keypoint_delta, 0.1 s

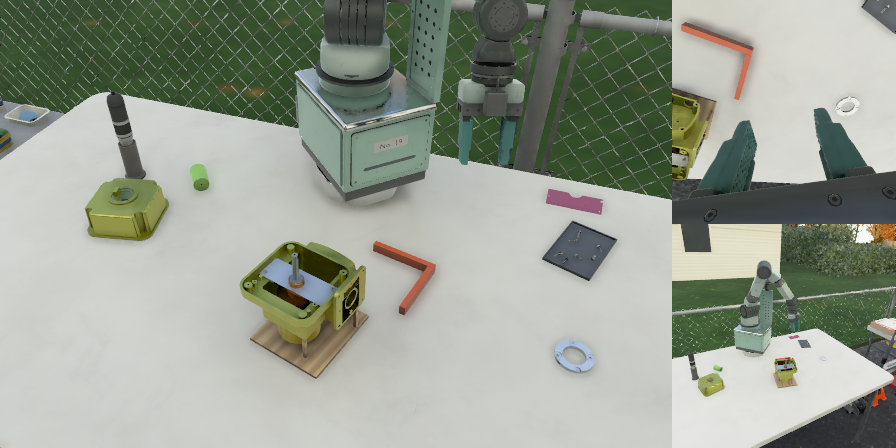R 244 547 823, -1 96 -27, 100 1 0, 55. Camera 810, 0 65 76, 100 0 0

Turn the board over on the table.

R532500541508501496507501516
